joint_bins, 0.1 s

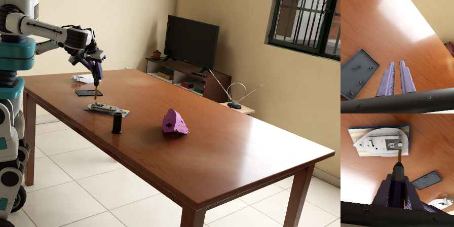R joints 83 26 -94 109 -113 62 -145, 457 36 178, 27 38 -89, -80 59 1, 29. L joints -5 36 -20 136 0 -76 -71, 465 257 150, 77 7 -64, 62 -36 70, 14. Torso joints 407. Base. Camera 335 -2084 726, 24 92 -32, 97 -21 12

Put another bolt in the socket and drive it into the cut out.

127 128 127 128 127 127 129 38 131 119 135 123 135 119 139 19 128 128 128 128
